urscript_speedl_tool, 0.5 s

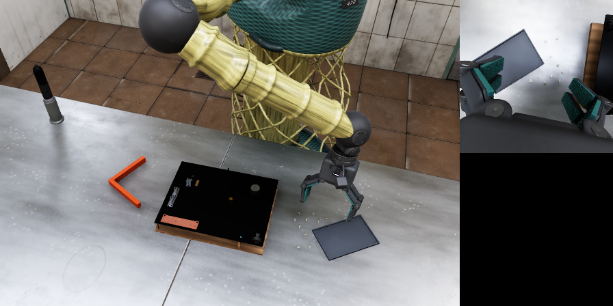R 250 927 681, -14 95 -26, -88 0 47, 112. Base. Camera 1762, 0 73 69, 100 0 0

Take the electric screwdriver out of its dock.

speedl(in_tool([0.011, 0.002, -0.005, 0.00, 0.06, 0.00]), a=5)
rq_move(0)
set_base([0.000, 0.000, 0.000])
